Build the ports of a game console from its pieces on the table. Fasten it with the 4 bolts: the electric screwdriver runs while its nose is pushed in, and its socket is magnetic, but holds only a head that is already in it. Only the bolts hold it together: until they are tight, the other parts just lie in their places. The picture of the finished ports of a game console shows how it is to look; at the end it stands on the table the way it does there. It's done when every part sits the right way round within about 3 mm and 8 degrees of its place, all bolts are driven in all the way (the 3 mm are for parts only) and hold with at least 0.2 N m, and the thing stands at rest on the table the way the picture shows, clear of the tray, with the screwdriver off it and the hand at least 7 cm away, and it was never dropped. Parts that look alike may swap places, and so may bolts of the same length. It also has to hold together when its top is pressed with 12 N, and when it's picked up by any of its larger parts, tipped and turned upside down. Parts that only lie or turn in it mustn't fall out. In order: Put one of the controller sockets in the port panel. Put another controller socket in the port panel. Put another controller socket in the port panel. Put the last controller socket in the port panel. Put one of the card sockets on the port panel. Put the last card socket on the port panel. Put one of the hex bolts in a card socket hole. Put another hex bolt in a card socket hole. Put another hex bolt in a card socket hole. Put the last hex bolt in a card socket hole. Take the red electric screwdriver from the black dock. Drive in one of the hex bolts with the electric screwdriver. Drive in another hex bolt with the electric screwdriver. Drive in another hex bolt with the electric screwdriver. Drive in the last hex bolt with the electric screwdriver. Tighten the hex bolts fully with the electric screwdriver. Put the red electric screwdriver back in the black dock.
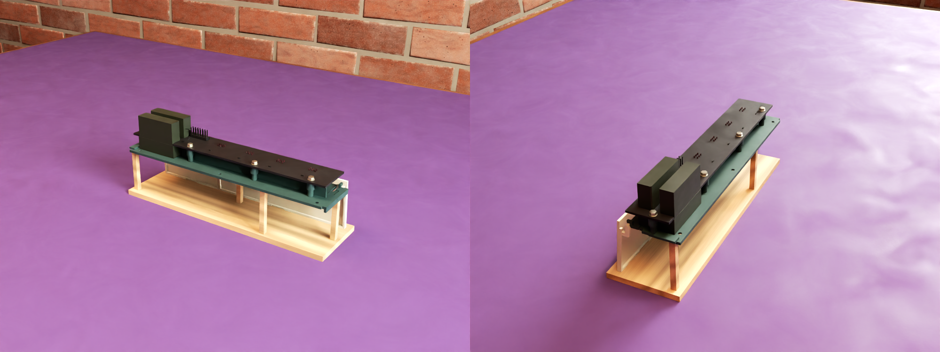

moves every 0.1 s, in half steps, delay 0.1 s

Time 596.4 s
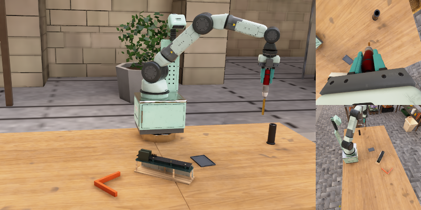C515 R635578668502600509598500479030e559510688

R421480422500506500500
R421484426
R419488428500504502500
R415492430500504502500
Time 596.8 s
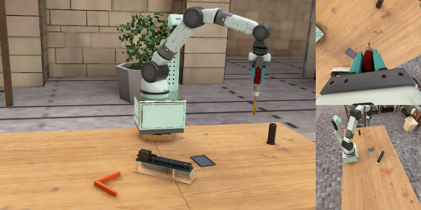C515 R619574652503600509597500476030e547503684

R413494434500506502500
R409494436
R407498440500504500500
R407500440500504500500
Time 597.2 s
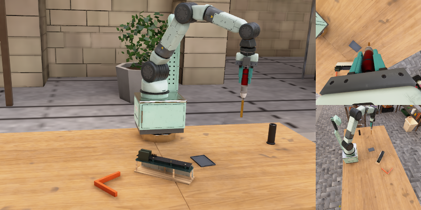C515 R601574639502600509596500473030e537498682

R407500440500504500500
R409498442500504502500
R410502446500504502500
R408504446498506500500
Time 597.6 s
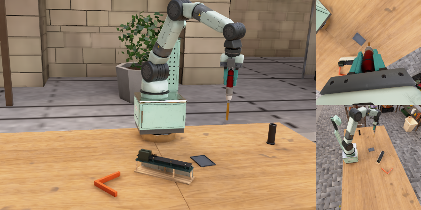C515 R581574627502600509596501470030e528495680

R408508448500506500500
R406510448
R406516452500504502500
R402520455
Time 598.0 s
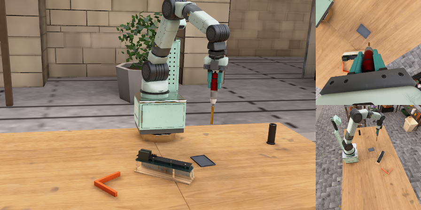C515 R562576616502600509595500467030e522494678

R402524459500506500500
R400528461
R399532467500504500500
R401536469500504502500
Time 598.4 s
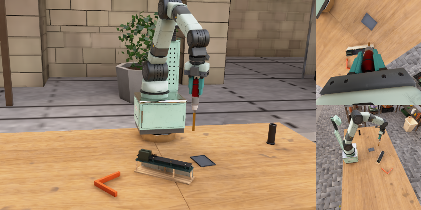C515 R542582608503600508593500464030e516494675

R399542471500506502500
R403548474
R403552474500504500500
R415550476500504500500
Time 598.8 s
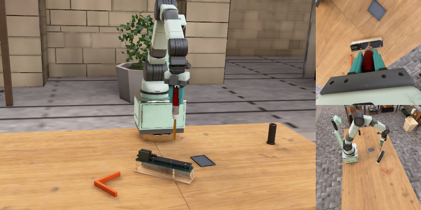C515 R521591602503600508592501461030e510496670

R425546479500504500500
R445536483
R458524490500502502500
R476512495
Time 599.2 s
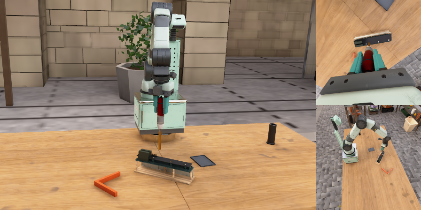C515 R506601598503600508591501459030e505500662

hold
hold
hold
hold
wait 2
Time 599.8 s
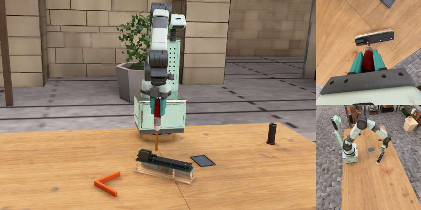C515 R505601597502600508591502459030e505500662

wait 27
R498502500
R494506500
R490512502
R488520501
R488524501
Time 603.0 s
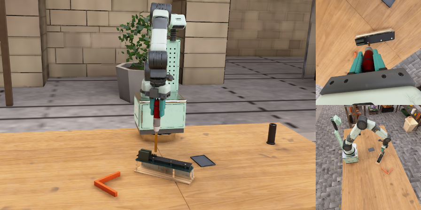C515 R504603597502600508591501459030e504501661

R490524504
R494520502
R498514500
R498508498
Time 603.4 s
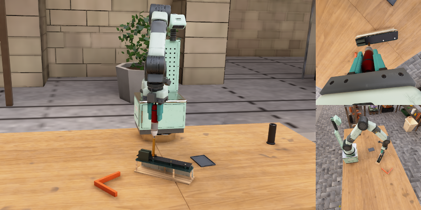C515 R502608598502600508591502459030e504502659

R498504498
R498506500
R498508500
R498510500
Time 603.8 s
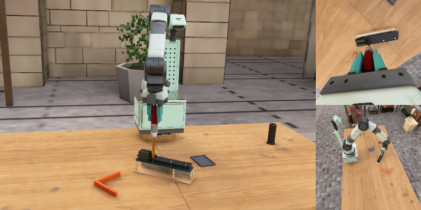C515 R502609598503600508591501459030e503503659

hold
R498508502
R498508502
hold
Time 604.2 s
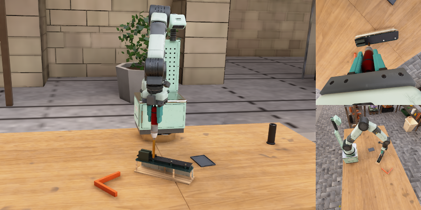C515 R502610598503600508591500459030e503503658

hold
R500508502
hold
hold
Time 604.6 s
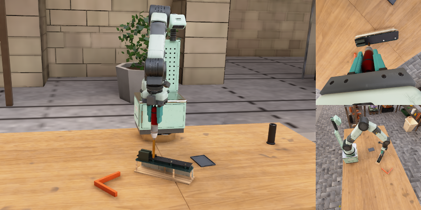C515 R502610598503600508591501459030e503503658

hold
hold
hold
hold
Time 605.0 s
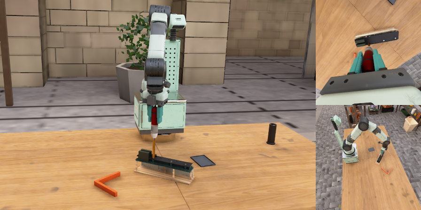C515 R502610598503600508591501459030e503503658

R498508502
R498512502
R498516502
R498518502
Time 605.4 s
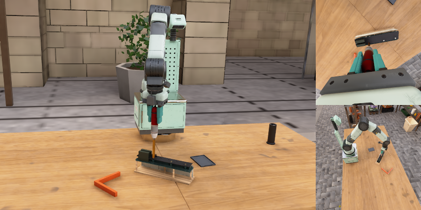C515 R502610598503600508591501459030e503503658

hold
hold
hold
R500520504
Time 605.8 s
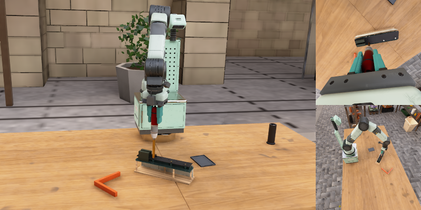C515 R502610597503600508591501459030e503503658

hold
hold
hold
hold
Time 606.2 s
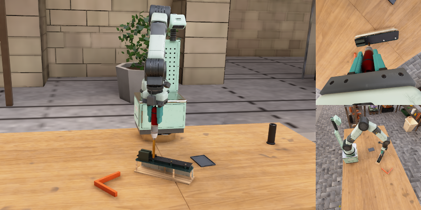C515 R502610597503600508591501459030e503503658

hold
hold
hold
hold
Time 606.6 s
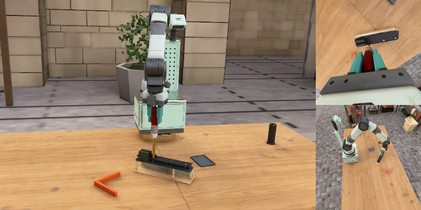C515 R502610597503600508591501459030e503503658

hold
hold
hold
hold
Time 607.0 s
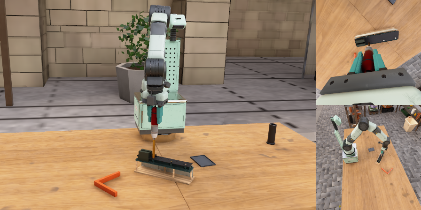C515 R502610597503600508591501459030e503503658

hold
hold
hold
hold
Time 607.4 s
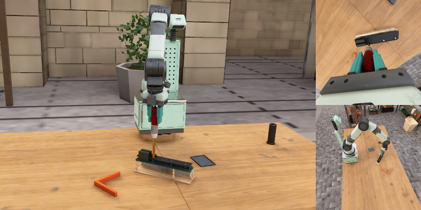C515 R502610597503600508591501459030e503503658

hold
hold
hold
hold
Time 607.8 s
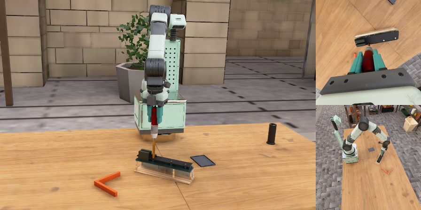C515 R502610597503600508591501459030e503503658

hold
hold
hold
hold
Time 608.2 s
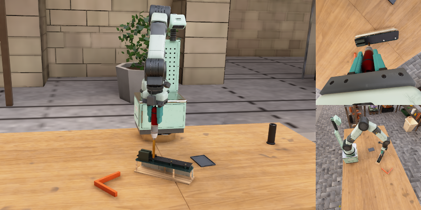C515 R502610597503600508591501459030e503503658

hold
hold
R498518502
R498514502
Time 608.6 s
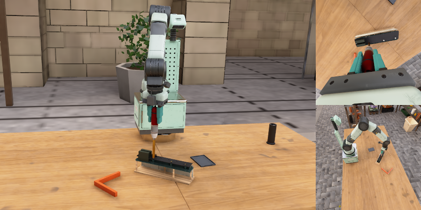C515 R502610597503600508591501459030e503503658

R498510502
R500506502
R500504502
hold
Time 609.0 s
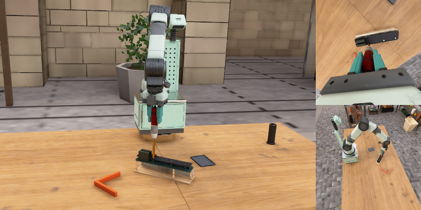C515 R502610597503600508591501459030e503503658

hold
hold
hold
hold
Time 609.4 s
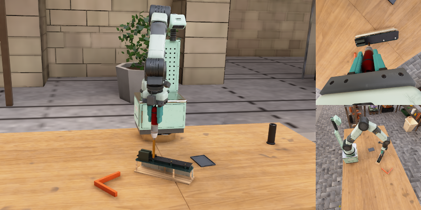C515 R502610597503600508591501459030e504503658

hold
hold
R498506502
hold
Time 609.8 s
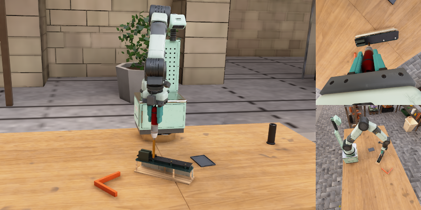C515 R502610597503600508591501459030e503503658

R500506504
hold
R500508506
R498508506
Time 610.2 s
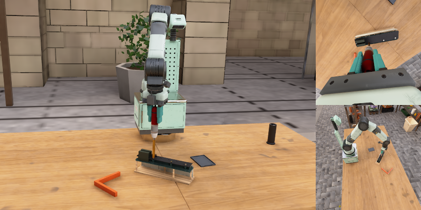C515 R502610598503600508591501459030e504503658

R496508506
hold
R496508504
R496508504
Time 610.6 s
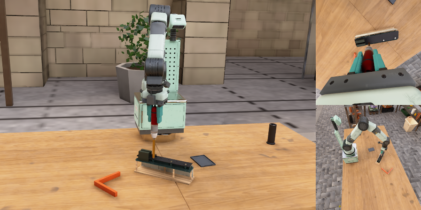C515 R502610598503600507591500459030e503502659

R494508502
R496508500
R498508500
R500508502
